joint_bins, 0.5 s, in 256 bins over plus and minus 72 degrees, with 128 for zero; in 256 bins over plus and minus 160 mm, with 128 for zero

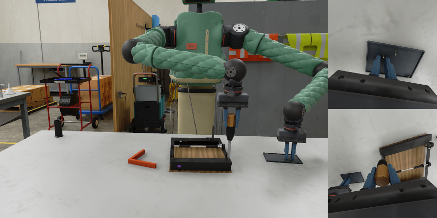R joints 81 11 -93 75 -95 84 -116, 848 119 198, -7 0 -100, 0 -100 0, 31. L joints 47 59 -71 100 65 -76 33, 705 405 16, 1 1 -100, -14 -99 -1, 13. Torso joints 782. Camera 1870 -38 475, -97 -10 -21, -10 99 0

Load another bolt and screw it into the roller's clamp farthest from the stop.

128 128 128 128 128 128 128 48 128 127 131 126 129 125 142 22 128
